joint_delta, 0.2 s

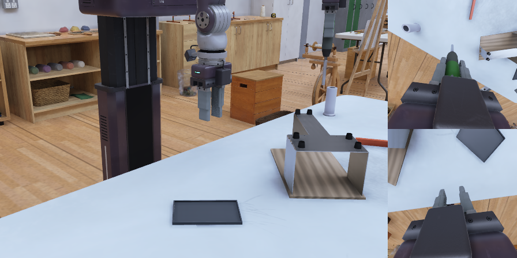R joints 0 61 12 100 -1 8 1, 432 -187 943, 0 0 -100, 2 -100 0, 34. L joints 28 41 5 105 1 27 -4, 427 379 1099, 4 1 -100, 41 -91 1, 32. Torso joints 917. Base. Camera 1084 -903 1231, -67 67 -32, 71 71 1

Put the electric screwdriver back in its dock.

R500500500500499500501500 L569509498479497510454490 B500500500
